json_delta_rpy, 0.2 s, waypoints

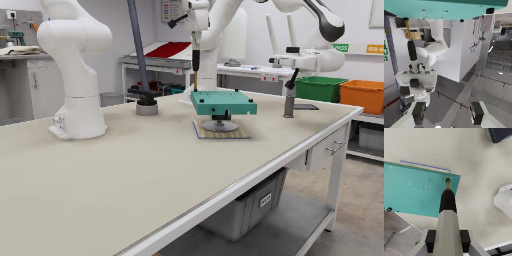R 257 33 331, 5 8 -100, -83 56 0, 28. L 535 170 261, -55 -83 1, 83 -55 0, 55. Camera 1067 -962 345, -61 74 -28, 77 64 2

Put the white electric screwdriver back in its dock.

{"right": {"position": {"x": -0.1, "y": -0.5, "z": -4.5}, "rotation": {"roll": -0.2, "pitch": 0.0, "yaw": -0.1}, "grip": 0.00}, "left": {"position": {"x": -0.1, "y": -0.1, "z": 0.2}}}
